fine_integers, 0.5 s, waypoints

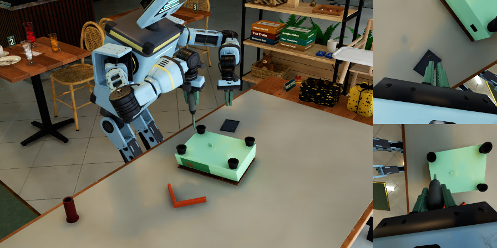R 396 -210 304, -2 16 -99, 100 3 -1, 32. L 447 106 150, 14 -28 -95, -85 -52 3, 8. Base. Camera 1046 -1544 1060, -39 77 -51, 90 44 -4
39570,-21001,30384,-21008,-21611,-1548,3198,44737,10613,14961,25622,-14334,3938,751,0,0,0

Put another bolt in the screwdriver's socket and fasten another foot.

37974,-29140,28038,-20198,-23988,-123,0,45280,10643,12431,30173,-6893,1250,875,-17,6,-4
